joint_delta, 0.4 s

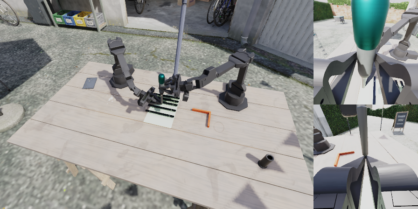R joints 41 18 100 100 38 64, 409 -7 954, 18 94 -28, 98 -18 0, 2. L joints 40 13 82 74 43 99, 411 2 1091, 12 -96 -25, -99 -13 0, 29. Camera 1066 196 1683, -64 -22 -73, -29 96 -3

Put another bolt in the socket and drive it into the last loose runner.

R487513480463542525498 L489516475502546491490
